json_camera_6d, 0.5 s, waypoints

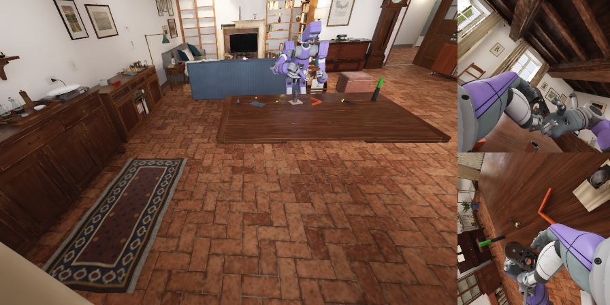R 842 -803 1958, 96 -23 18, 21 97 13, 62, tips 15 8 124, 24 85 126, 6 85 125, -10 40 66. L 873 -807 1966, -96 21 -19, -21 -8 97, 36, tips 15 -21 124, 24 -72 125, 5 -72 125, -10 -43 56. Base. Camera 1571, -5 -80 -59
{"right": {"position": [0.842, -0.803, 1.958], "rotation": [0.206, 0.090, -0.974, 0.206, 0.969, 0.134], "gripper": 0.062, "thumb": [0.015, 0.008, 0.124], "index": [0.024, 0.085, 0.126], "middle": [0.006, 0.085, 0.125], "ring": [-0.010, 0.040, 0.066]}, "left": {"position": [0.873, -0.807, 1.966], "rotation": [-0.194, -0.973, -0.126, -0.210, -0.084, 0.974], "gripper": 0.036, "thumb": [0.015, -0.021, 0.124], "index": [0.024, -0.072, 0.125], "middle": [0.005, -0.072, 0.125], "ring": [-0.010, -0.043, 0.056]}, "base": [0.000, 0.000, 0.000]}

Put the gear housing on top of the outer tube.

{"right": {"position": [0.852, -0.804, 1.960], "rotation": [0.205, 0.090, -0.975, 0.206, 0.970, 0.133], "gripper": 0.060, "thumb": [0.015, 0.010, 0.124], "index": [0.024, 0.085, 0.126], "middle": [0.006, 0.084, 0.125], "ring": [-0.010, 0.040, 0.066]}, "left": {"position": [0.873, -0.807, 1.965], "rotation": [-0.193, -0.973, -0.127, -0.211, -0.085, 0.974], "gripper": 0.021, "thumb": [0.016, -0.035, 0.121], "index": [0.024, -0.065, 0.124], "middle": [0.006, -0.065, 0.123], "ring": [-0.011, -0.043, 0.056]}, "base": [0.000, 0.000, 0.000]}
